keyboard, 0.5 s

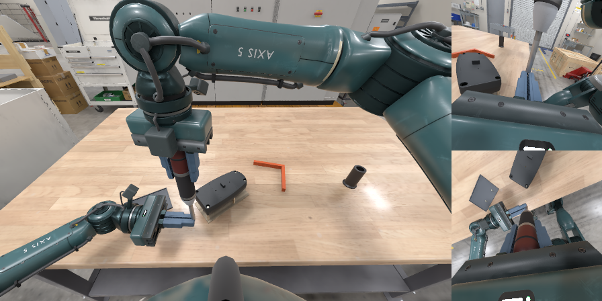R -80 226 214, 0 100 1, 98 1 -18, 34. L -90 400 215, 100 7 0, 0 0 -100, 3. Base. Head 0 39. Camera 1275, 0 63 78, 100 0 0

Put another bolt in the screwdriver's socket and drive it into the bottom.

R> f3 s1 x34 L> z3
